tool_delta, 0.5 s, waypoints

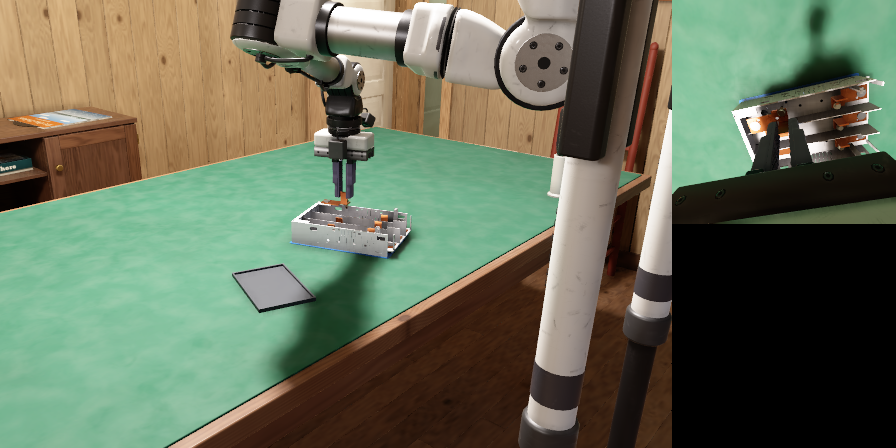R 16 378 1206, 0 100 0, 93 0 -38, 13. Base. Camera 1224, 0 35 94, 100 0 0

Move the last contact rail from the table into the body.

R499507531500500500495
